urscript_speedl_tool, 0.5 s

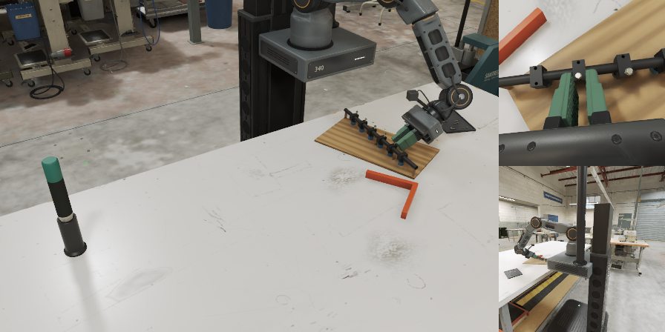R 411 686 1113, -76 59 -26, -37 -7 93, 13. Base. Camera 732, 0 57 82, 100 1 0

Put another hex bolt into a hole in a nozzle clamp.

speedl(in_tool([0.013, 0.000, -0.016, -0.01, 0.00, 0.02]), a=5)
rq_move(222)
set_base([0.000, 0.000, 0.000])
